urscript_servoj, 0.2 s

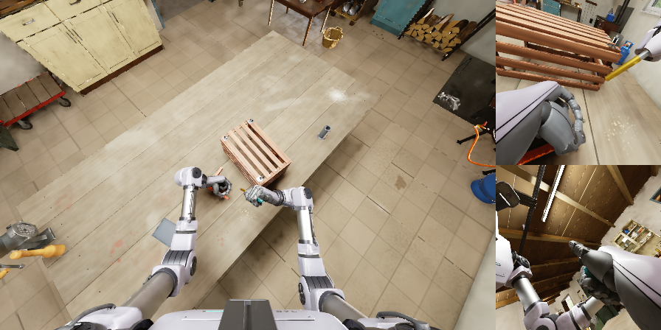R joints -6 -2 95 120 -97 -22, 279 3 284, -64 74 21, 67 42 61, 0, tips 68 94 80, 21 32 67, 5 29 60, -10 27 57, -27 39 70. L joints 6 -1 87 45 -93 -15, 378 103 54, -59 -44 -67, -75 60 26, 0, tips 16 -39 108, 21 -51 110, 5 -44 68, -11 -41 60, -27 -38 55. Torso joints 702. Base. Head 0 69. Camera 216 0 869, 36 0 -93, 0 -100 0
servoj([-0.1110, -0.0364, 1.6607, 2.1015, -1.6915, -0.3893]) # right
rq_move(255) # right
set_thumb([0.068, 0.094, 0.080]) # right
set_index([0.021, 0.032, 0.067]) # right
set_middle([0.005, 0.029, 0.060]) # right
set_ring([-0.010, 0.027, 0.057]) # right
set_little([-0.027, 0.039, 0.070]) # right
servoj([0.1051, -0.0124, 1.5102, 0.7919, -1.6163, -0.2612]) # left
rq_move(255) # left
set_thumb([0.016, -0.039, 0.108]) # left
set_index([0.021, -0.051, 0.110]) # left
set_middle([0.005, -0.044, 0.068]) # left
set_ring([-0.011, -0.041, 0.060]) # left
set_little([-0.027, -0.038, 0.055]) # left
set_torso([0.702])
set_base([0.000, 0.000, 0.0000])
set_head([-0.0006, 1.2015])

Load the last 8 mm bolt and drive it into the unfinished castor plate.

servoj([-0.1087, -0.0622, 1.5777, 2.0542, -1.7821, -0.5265]) # right
rq_move(254) # right
set_thumb([0.064, 0.095, 0.080]) # right
set_index([0.021, 0.034, 0.064]) # right
set_middle([0.005, 0.033, 0.058]) # right
set_ring([-0.010, 0.030, 0.052]) # right
set_little([-0.027, 0.039, 0.068]) # right
servoj([0.1085, -0.0614, 1.4829, 0.7790, -1.5447, -0.1058]) # left
set_thumb([0.017, -0.042, 0.107]) # left
set_index([0.021, -0.048, 0.108]) # left
set_middle([0.005, -0.044, 0.069]) # left
set_ring([-0.011, -0.041, 0.061]) # left
